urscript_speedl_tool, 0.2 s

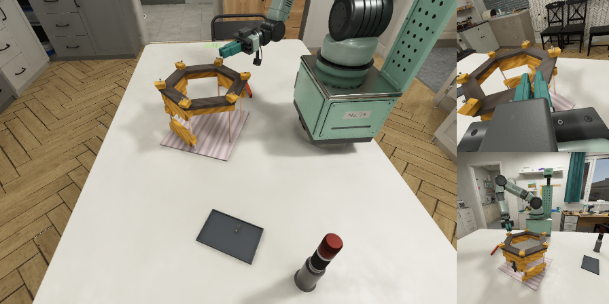R -18 353 834, -82 14 -55, -55 4 83, 10. Camera 584, -1 72 70, 100 1 0

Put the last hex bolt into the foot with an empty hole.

speedl(in_tool([0.136, -0.032, -0.040, 0.08, -0.14, 0.02]), a=5)
rq_move(228)
